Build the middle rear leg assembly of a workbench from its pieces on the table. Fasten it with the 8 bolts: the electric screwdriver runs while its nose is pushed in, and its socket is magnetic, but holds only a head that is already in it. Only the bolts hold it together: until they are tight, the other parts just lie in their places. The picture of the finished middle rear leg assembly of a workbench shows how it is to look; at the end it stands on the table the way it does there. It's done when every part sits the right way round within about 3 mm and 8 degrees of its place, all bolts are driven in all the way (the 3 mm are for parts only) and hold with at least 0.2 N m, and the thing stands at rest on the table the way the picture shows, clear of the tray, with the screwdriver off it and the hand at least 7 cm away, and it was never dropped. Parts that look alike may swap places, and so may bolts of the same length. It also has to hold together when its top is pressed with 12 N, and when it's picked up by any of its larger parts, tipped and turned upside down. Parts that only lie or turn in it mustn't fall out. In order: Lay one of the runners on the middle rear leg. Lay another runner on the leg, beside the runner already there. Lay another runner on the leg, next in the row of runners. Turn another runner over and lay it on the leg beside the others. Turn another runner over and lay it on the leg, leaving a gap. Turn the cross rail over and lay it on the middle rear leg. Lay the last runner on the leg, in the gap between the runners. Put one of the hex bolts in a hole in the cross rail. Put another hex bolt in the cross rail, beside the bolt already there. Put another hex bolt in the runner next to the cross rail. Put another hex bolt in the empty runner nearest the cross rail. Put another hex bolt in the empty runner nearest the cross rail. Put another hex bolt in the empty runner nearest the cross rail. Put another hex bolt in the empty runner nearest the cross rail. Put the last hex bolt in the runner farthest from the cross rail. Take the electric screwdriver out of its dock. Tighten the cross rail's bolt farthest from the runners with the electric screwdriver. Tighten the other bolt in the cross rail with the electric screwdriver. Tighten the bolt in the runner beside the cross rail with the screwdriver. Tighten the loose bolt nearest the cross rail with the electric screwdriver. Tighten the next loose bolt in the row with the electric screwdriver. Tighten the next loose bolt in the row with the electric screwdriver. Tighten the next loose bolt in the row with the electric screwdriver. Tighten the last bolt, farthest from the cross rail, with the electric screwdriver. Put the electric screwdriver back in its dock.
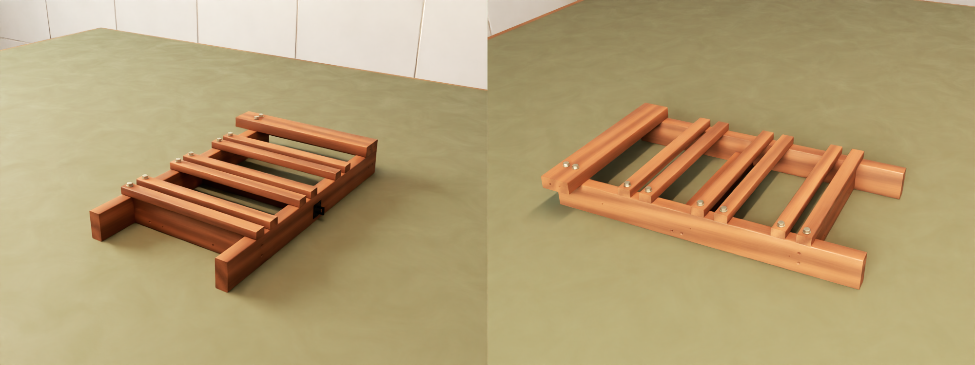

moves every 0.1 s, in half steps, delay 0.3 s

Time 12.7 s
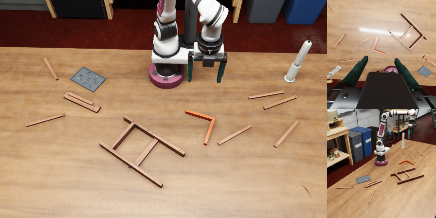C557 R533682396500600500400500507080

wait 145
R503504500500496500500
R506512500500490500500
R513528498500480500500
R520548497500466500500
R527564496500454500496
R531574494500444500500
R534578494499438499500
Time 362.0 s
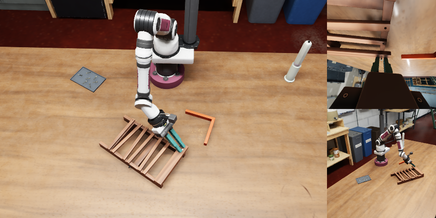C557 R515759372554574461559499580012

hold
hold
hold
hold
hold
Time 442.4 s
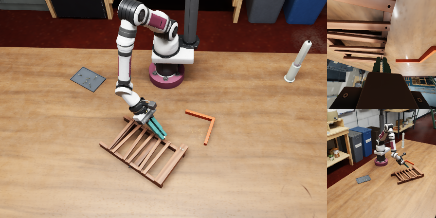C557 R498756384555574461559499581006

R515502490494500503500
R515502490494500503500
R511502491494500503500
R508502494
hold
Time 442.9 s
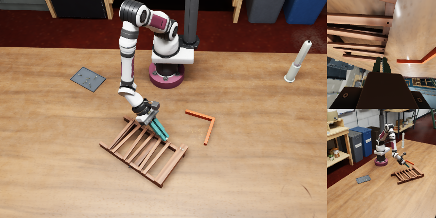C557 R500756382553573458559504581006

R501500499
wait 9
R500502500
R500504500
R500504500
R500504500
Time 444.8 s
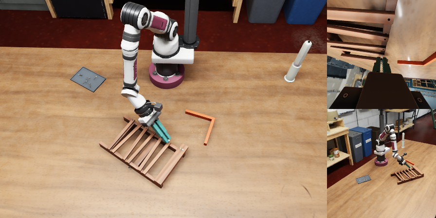C557 R502758381553573456559506581006

hold
hold
hold
hold
hold
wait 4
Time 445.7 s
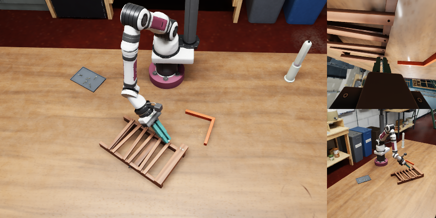C557 R502758381553573456559506581006

R500502500
R497504503
R496504504
R496504504
R497506503
R499506501
hold
R500502500
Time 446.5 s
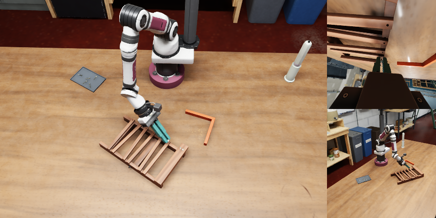C557 R501759382553573456559506581006

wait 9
R500500500500500500506
hold
hold
hold
hold
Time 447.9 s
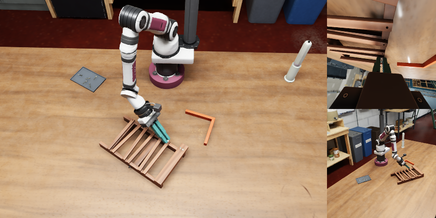C557 R501760382553573456559506581006

hold
hold
hold
hold
hold
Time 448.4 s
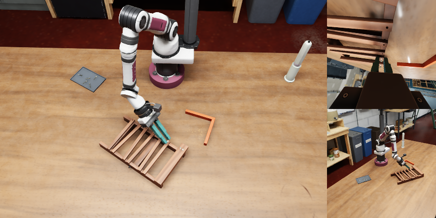C557 R501760382553573456559506581012

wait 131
R500498500
R500492500
R497484500499500501500
R489474506497494506500
R477468514496488510500
R462474524493480518500
R448484533489470526504
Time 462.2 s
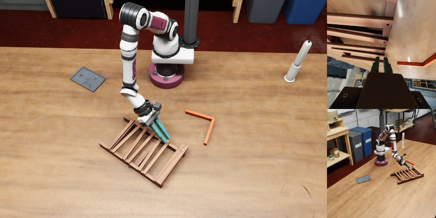C557 R501758382552573456559507581012

R434494542486462531500
R425502547486458534500
R423506553488454535500
R423506556489452534504
R423506559490452533504
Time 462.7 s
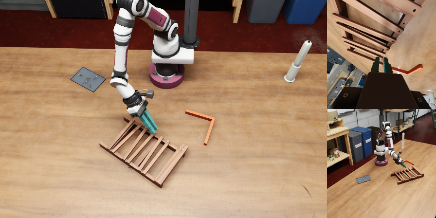C557 R488753391546579460533526591012

R424508560490452533497
R424508560492452531500
R423506559495452531500
R423506559496450530500
R428506561496448530500
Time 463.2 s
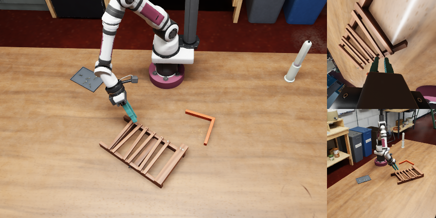C557 R468754406537587468483540590016

R430504566497448528500
R431504567499448527500
R433504568500448525500
R433504571500448525500
R433504571502446524500
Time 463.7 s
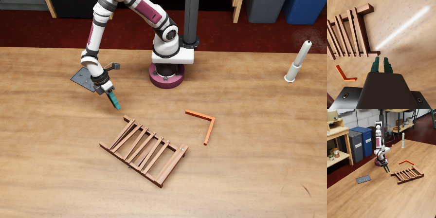C557 R448755423526594478436534569013

R434502570503446523500
R435502571504446521500
R437504573507444521500
R438506574509444520500
R441506574509444517500
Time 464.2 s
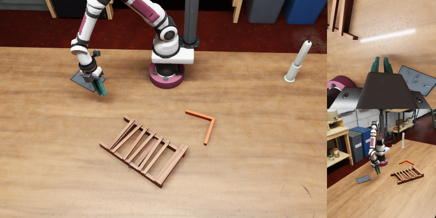C557 R431756441515598487406518529013

R445504567510450515500
R455502557509456514500
R468500541507468510500
R479498524506480506500
R489498511
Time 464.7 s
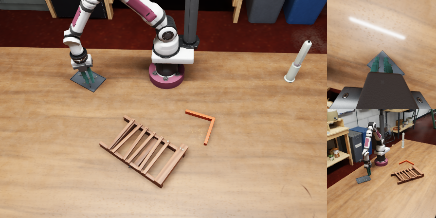C557 R415757460504600497402503482013

hold
hold
hold
hold
hold
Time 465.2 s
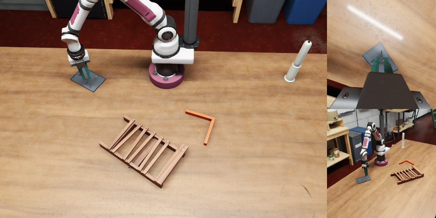C557 R411757465501600500405501470013

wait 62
R499506501
R499512501
R499522504
R499534507
R499540507
R499540507500500503500
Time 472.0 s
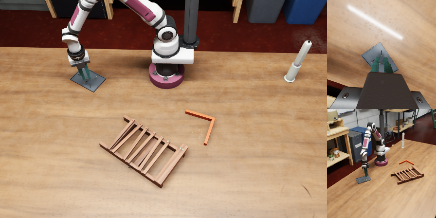C557 R411758465501600500405501470013

R499534504
R499526504
R500518503
R500512500
R500508500
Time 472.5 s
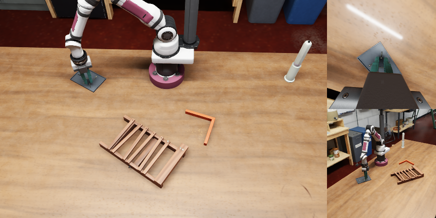C557 R411768467500600500405500470013

R500504500
R500502500
hold
hold
hold
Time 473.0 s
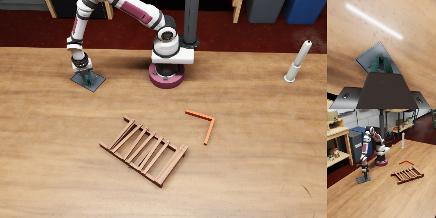C557 R411771467500600500405500470013

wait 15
R500500500500500500495
hold
hold
R500500500500500500497
hold
hold
hold
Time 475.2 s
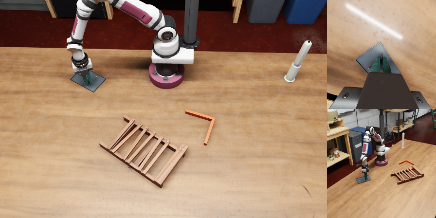C557 R411771467500600500405500470007

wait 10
R500496500
R500488500
R496478499
R489470494500504500500
R472466486501510499500
R452472478501518499500
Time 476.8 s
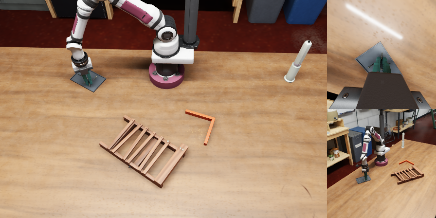C557 R411769467499600500405500470006

R435484472500524500500
R423496467499528501500
R426510469499526501500
R440524475499522501500
R462532482499514501500
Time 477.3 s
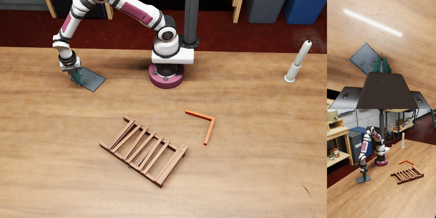C557 R399763462500600501401500484006

R480534492499506501500
R493528499
R497520500500502503500
R499512499
R500508500
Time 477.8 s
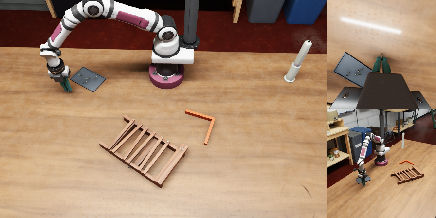C557 R388769457501600500400501498006

R500504500
hold
R500502500500500500507
hold
hold
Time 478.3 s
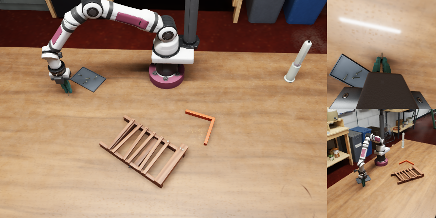C557 R388772457500600500400500499006

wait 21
R500500500
hold
hold
hold
hold
hold
hold
hold
hold
hold
hold
hold
hold
R500498500
R500498500497500500500
R500496497489500500500
R500496497482500499500
R501498496473500499500
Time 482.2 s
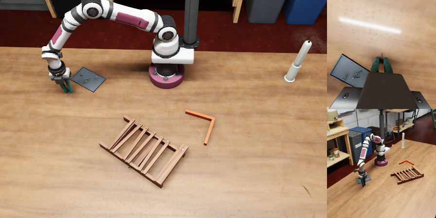C557 R388772457500600500400500499013

R501500496465500499500
R499498496460500500500
R499498496458500500500
R499496496458500500500
R500496497458500500500
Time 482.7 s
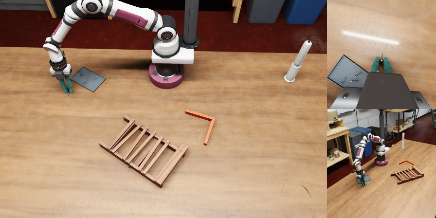C557 R388771456501597477400500499013

R500498497460500500500
R499498499466500500500
R499498499473500502500
R500500500482500502500
R500500500489500500500
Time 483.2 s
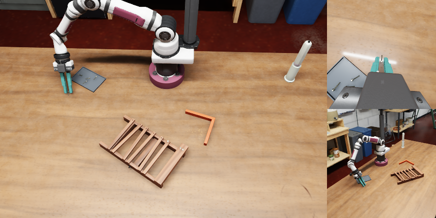C557 R388771454501582443400500499013

R501500501
hold
hold
hold
hold
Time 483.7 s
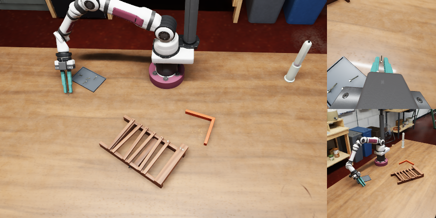C557 R388771455501575434400500499013

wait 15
R500500500500500500495
hold
hold
R500500500500500500497
hold
hold
hold
hold
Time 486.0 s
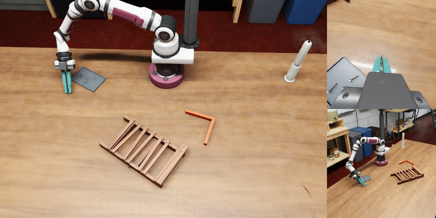C557 R388771454501575434400500499007

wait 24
R500492500
R500482500
R500468500
R500452500
R503440497499500499500
R508436494500502494500
R523446486503508486500
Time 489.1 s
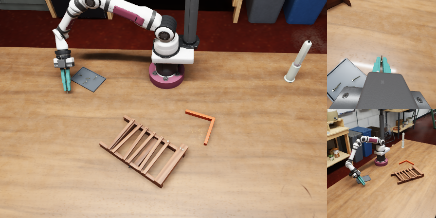C557 R388766454500575434400500499006

R539462474503516477500
R559478460505524466500
R576492449507530456500
R586498444508534452500
R589500444512536450500
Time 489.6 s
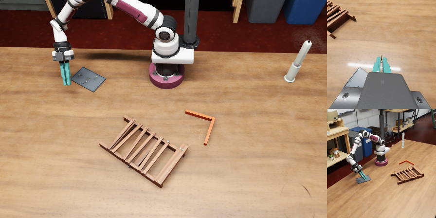C557 R394752450503576435401511509006

R589500444514536452500
R589500444514536452500
R590498446515536450500
R592500447517538452500
R592500447518538453500
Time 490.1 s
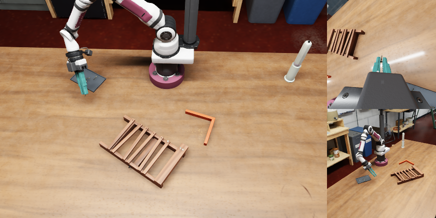C557 R417751436515579440422546542006

R589500447519536455500
R587502446521536453500
R590504446522538455500
R587502446524538456500
R586500447524538456500
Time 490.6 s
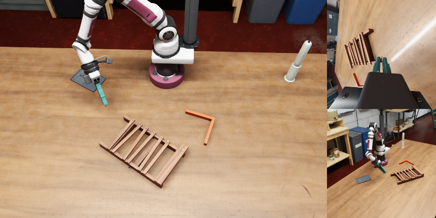C557 R440750421528580447465560572006

R587500448525538457500
R589502447527538459500
R590502446528538460500
R590502443529538459500
R586500447529534462500
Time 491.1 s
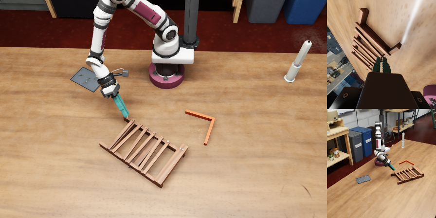C557 R461751408540579453511547587006

R579500451528532466500
R563508461521526473500
R545514471515520479500
R525518483510512487500
R511518494
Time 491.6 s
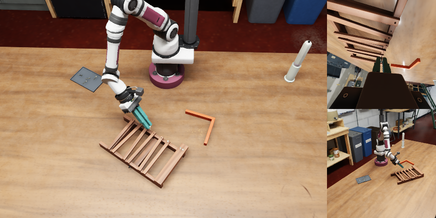C557 R485752393552576460553509585006

R504514499
R501508499
hold
hold
hold
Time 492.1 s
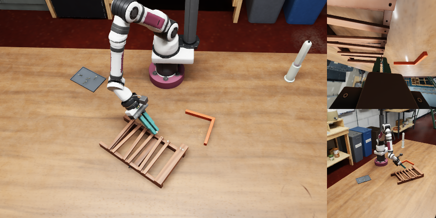C557 R490756390555574461559500581006

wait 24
R503500497
R508502494
R514502491
R515500490
R514500489
R511502491
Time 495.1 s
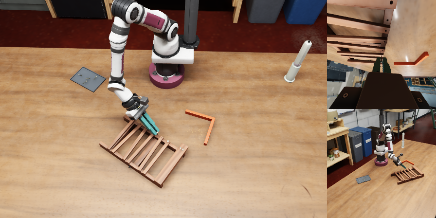C557 R491756389554574461559500581006

R507502496
hold
hold
hold
hold
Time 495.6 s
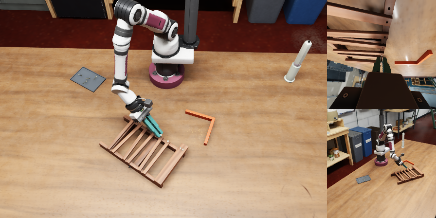C557 R494756387554574461559500581006

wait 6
R500502500
R500504500
R501504499
hold
R500502500
R500504500
R500504500
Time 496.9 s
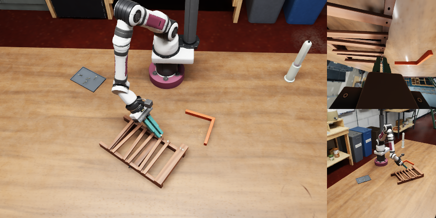C557 R494757387555574460559500581006

R500504500
R500504500
hold
hold
hold
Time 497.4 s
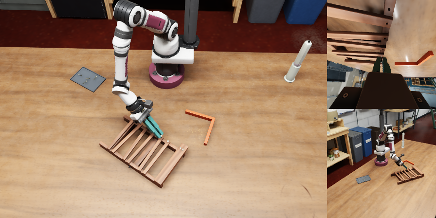C557 R494758387554574460559500581006

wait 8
R500502500
R500504500
R500504500
R500504500
hold
hold
